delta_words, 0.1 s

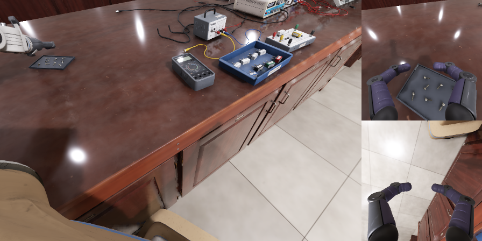R 493 295 67, 0 100 0, -79 0 61, 39, tips 0 -28 130, 0 27 131. L -596 330 666, -37 50 78, 91 0 43, 44, tips 0 30 130, 0 -30 131. Base. Head 28 50. Camera 373, 0 77 64, 100 0 0

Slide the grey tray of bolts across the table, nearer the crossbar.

R right 0 open 1t500500500i500500500 L down 1 away 2 open 1t500501500i500500500
